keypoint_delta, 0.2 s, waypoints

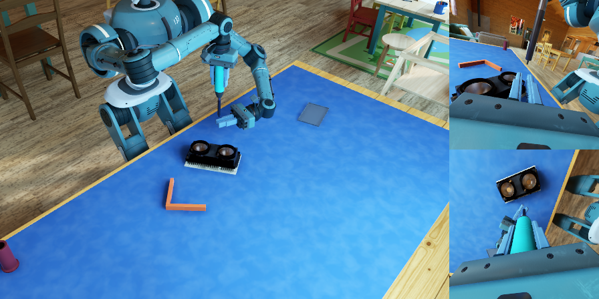R -6 761 1247, -1 100 -1, -95 0 32, 33. L -3 942 1252, -88 0 -47, -47 0 88, 10. Base. Camera 1056, 1 65 76, 100 -2 0

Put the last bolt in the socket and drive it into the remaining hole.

R500493500468500511531500489 L500500500500500500500500500 B500500500
